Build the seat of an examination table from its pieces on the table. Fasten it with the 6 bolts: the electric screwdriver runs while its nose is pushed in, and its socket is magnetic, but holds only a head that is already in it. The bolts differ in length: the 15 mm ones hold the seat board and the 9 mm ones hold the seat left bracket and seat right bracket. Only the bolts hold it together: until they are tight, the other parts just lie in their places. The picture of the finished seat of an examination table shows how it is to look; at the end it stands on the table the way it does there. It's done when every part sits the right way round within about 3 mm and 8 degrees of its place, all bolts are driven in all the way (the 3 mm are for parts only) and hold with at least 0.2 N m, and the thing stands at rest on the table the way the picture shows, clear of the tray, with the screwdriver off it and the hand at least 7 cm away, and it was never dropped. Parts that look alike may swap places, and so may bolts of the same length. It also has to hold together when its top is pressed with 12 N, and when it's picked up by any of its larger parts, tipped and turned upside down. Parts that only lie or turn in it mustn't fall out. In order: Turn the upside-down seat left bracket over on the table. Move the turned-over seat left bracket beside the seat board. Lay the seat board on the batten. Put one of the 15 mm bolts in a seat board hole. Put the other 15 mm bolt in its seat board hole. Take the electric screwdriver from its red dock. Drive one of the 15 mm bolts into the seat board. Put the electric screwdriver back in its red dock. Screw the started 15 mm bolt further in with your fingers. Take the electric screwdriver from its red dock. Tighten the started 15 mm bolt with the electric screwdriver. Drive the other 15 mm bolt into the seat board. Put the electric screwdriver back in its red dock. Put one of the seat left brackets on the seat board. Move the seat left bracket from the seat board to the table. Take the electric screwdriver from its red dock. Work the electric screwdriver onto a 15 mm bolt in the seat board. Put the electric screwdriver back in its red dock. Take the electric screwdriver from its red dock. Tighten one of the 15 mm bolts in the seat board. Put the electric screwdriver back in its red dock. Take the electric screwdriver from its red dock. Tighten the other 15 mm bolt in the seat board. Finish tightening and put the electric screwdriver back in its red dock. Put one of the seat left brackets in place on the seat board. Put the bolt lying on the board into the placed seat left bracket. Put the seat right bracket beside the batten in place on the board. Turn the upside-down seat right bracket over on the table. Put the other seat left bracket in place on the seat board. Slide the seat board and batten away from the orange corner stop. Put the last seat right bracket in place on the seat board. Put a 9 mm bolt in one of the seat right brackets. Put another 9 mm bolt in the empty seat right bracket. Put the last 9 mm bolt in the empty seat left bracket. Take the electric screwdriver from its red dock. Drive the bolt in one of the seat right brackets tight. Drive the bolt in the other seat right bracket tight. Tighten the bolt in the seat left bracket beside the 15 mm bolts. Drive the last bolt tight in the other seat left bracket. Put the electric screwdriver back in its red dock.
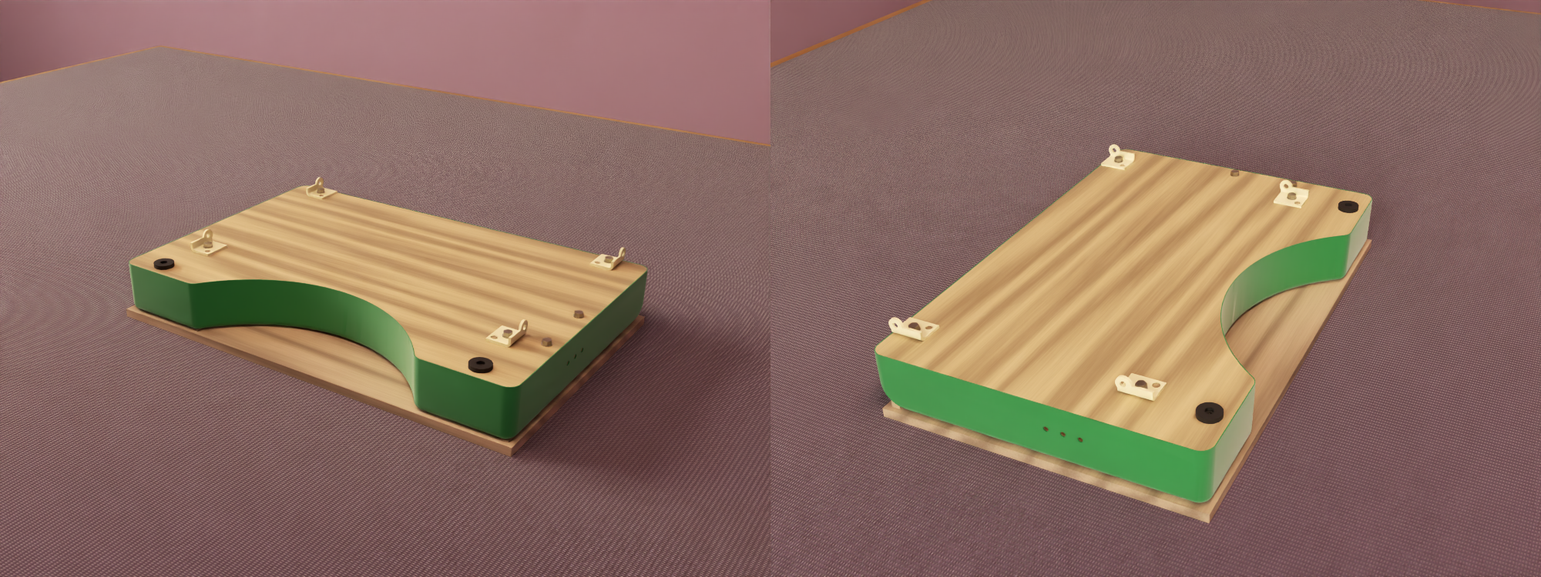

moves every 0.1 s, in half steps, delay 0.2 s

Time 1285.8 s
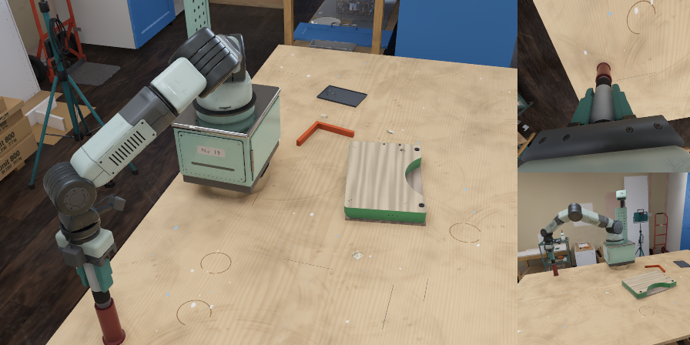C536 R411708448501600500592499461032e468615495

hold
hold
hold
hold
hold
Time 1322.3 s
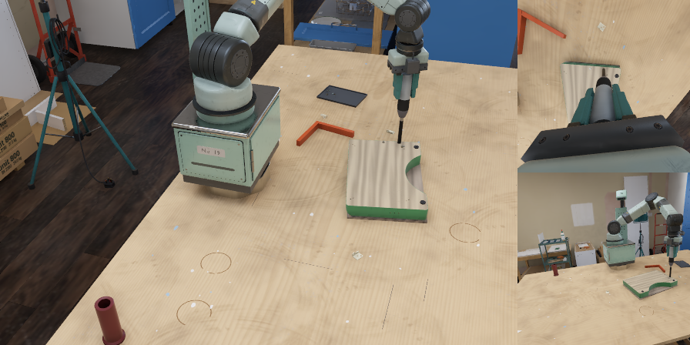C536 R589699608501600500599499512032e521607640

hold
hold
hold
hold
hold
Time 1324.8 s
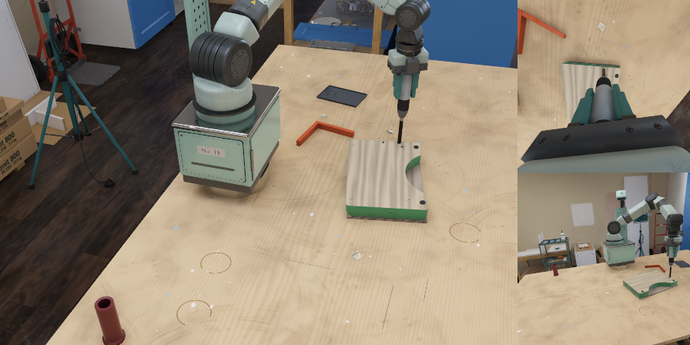C536 R589699608501600500599499512032e521608640

hold
hold
hold
hold
hold
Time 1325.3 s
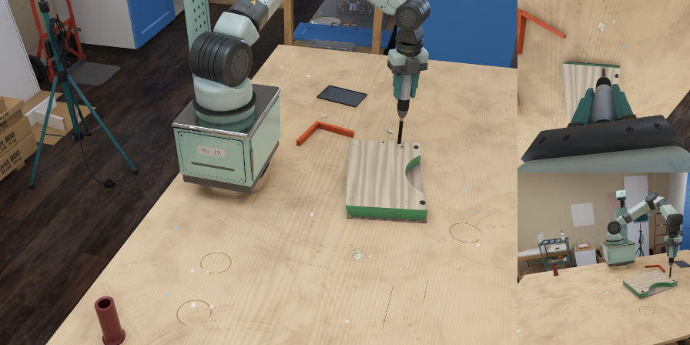C536 R589699608501600500599499512032e521608640

hold
hold
hold
hold
hold
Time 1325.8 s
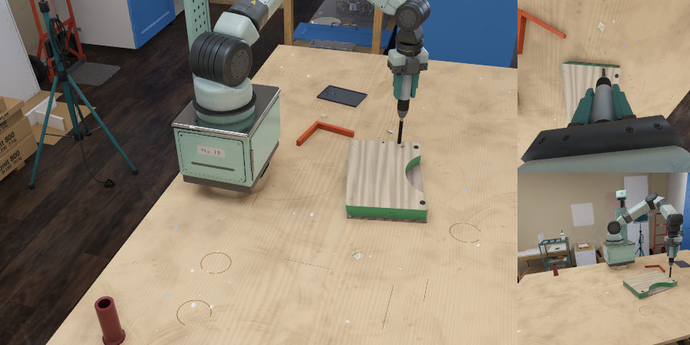C536 R589699608501600500599499512032e521608640

hold
hold
hold
hold
hold
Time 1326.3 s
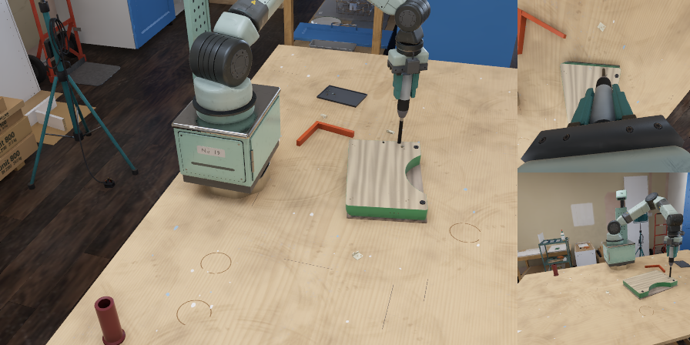C536 R589699608501600500599499512032e521608640

hold
hold
hold
hold
hold
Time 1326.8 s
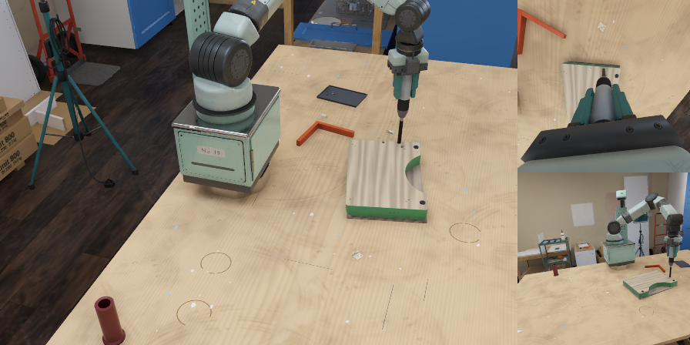C536 R589699608501600500599499512032e521608639

hold
hold
hold
hold
hold
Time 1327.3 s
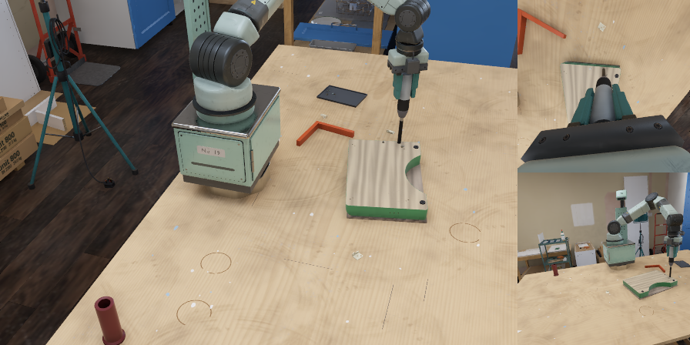C536 R589699608501600500599499512032e521608639

hold
hold
hold
hold
hold
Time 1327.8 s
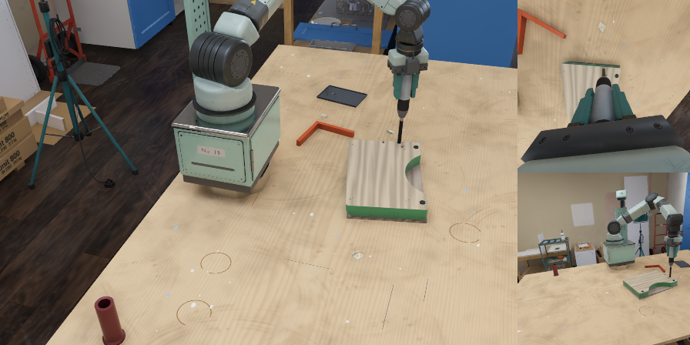C536 R589699608501600500599499512032e521607639

hold
hold
hold
hold
hold
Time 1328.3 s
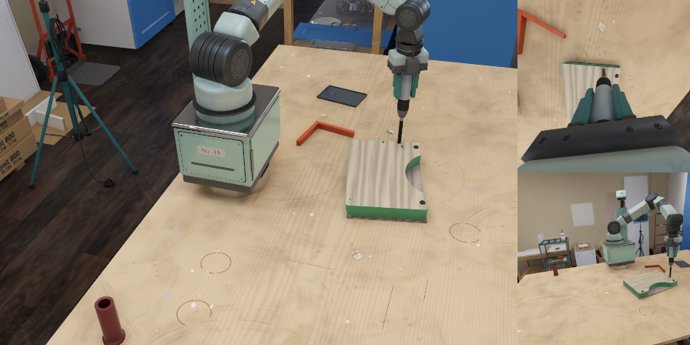C536 R589699608501600500599499512032e521608639

hold
hold
R500500500
hold
R500500500
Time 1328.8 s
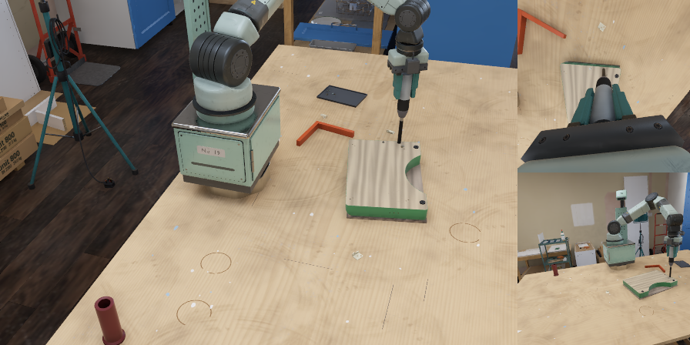C536 R589699608501600500599499512032e521607639

R500498500
R500496500
hold
R501494502
R501492502
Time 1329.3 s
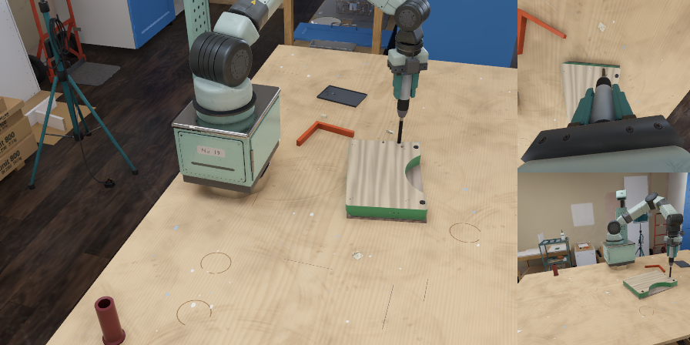C536 R589699608501600500599499512032e521607639

R500490500
R500492500
R500492500
R500492500
R502490499
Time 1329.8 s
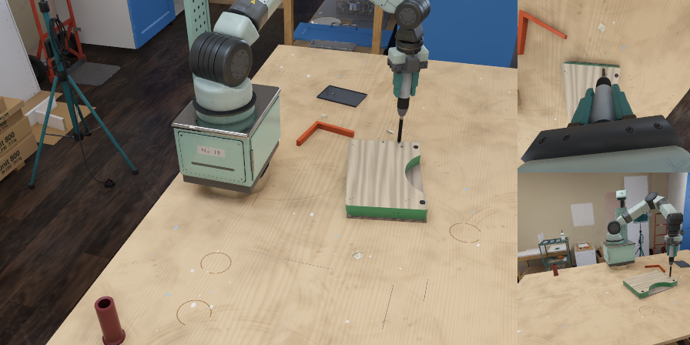C536 R589697608501600500599499512032e520607639

R500490500
R500488500
R500488500
hold
hold
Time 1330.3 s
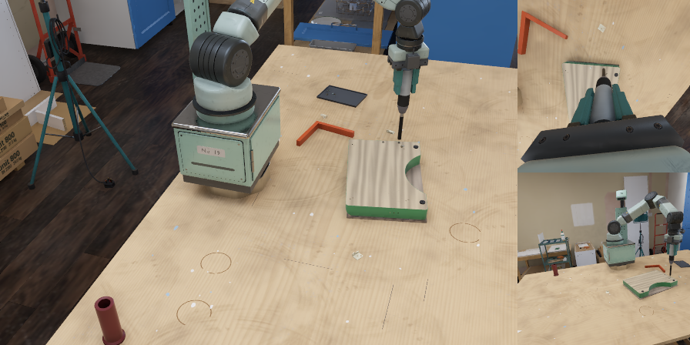C536 R589695608501600500599499512032e520605639

hold
hold
hold
hold
hold
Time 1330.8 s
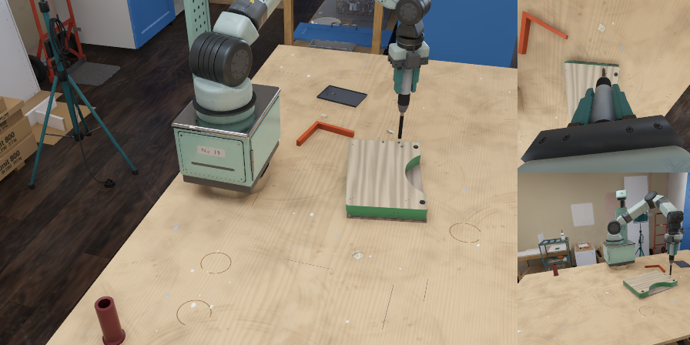C536 R589695608501600500599499512032e519605639

hold
hold
hold
hold
hold
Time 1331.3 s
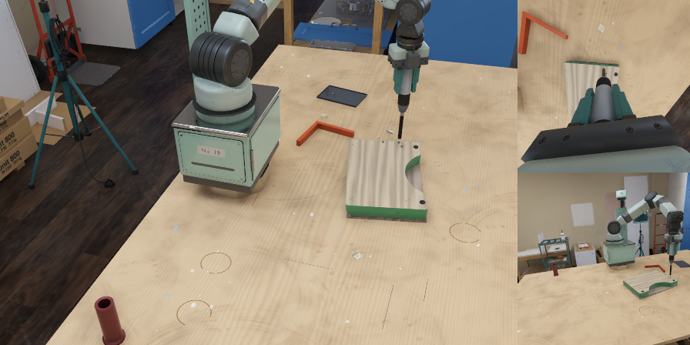C536 R589695608501600500599499512032e519605639

hold
hold
hold
hold
hold
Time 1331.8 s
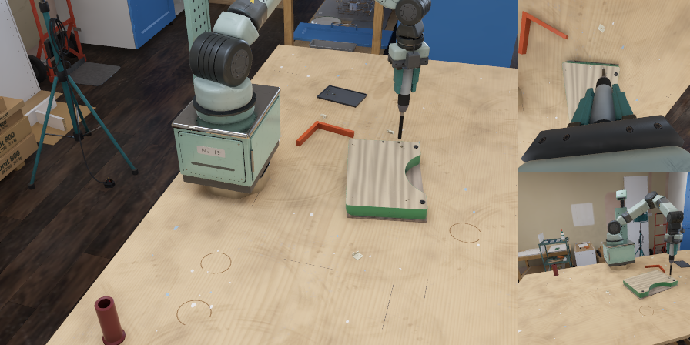C536 R589695608501600500599499512032e519605639

hold
hold
hold
hold
hold
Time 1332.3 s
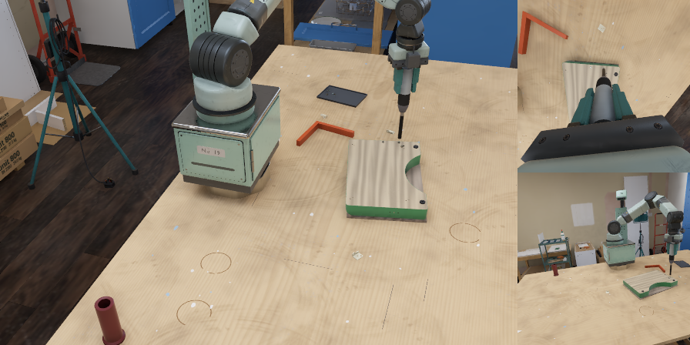C536 R589695608501600500599499512032e519605639

hold
hold
hold
hold
hold
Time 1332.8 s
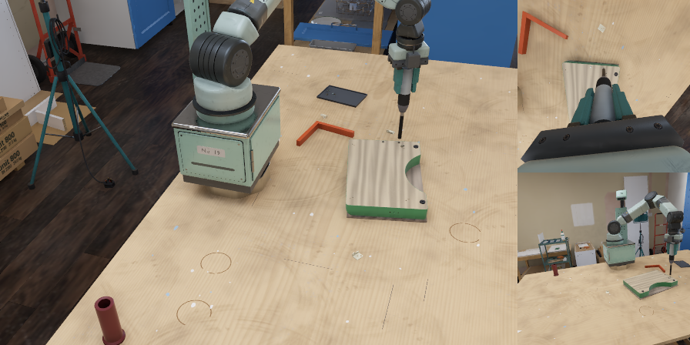C536 R589695608501600500599499512032e519605639

hold
hold
hold
hold
hold
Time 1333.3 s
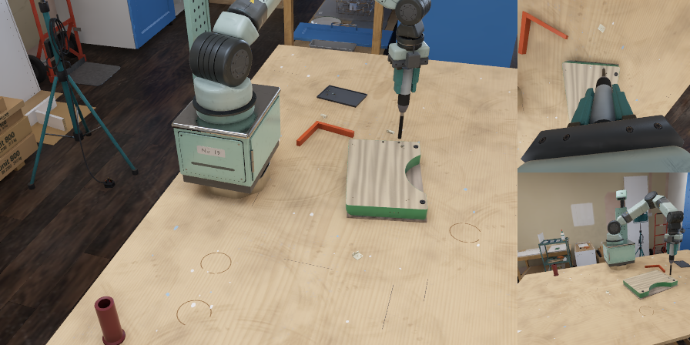C536 R589695608501600500599499512032e519605639

hold
hold
hold
hold
hold
